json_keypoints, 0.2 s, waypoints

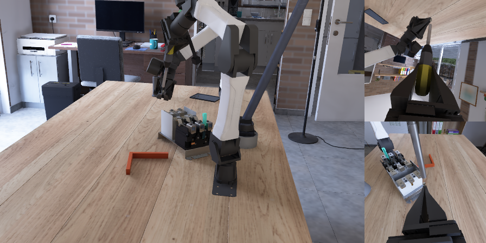R 325 -73 923, 0 91 -42, 98 9 20, 1. L 286 -3 1093, 50 -67 -55, 78 62 -3, 30. Camera 65 1336 1302, 12 -94 -33, -99 -14 3
{"right": {"points": [325.3, -181.6, 974.1, 314.6, -73.9, 921.1, 335.5, -71.9, 925.3]}, "left": {"points": [225.7, 77.0, 1158.5, 305.9, 12.5, 1092.0, 266.6, -18.6, 1093.6]}}

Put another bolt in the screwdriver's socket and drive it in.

{"right": {"points": [326.4, -180.8, 979.4, 316.6, -73.0, 926.7, 336.1, -71.1, 930.6]}, "left": {"points": [225.9, 77.2, 1158.5, 302.2, 9.6, 1092.1, 270.8, -15.2, 1093.4]}}
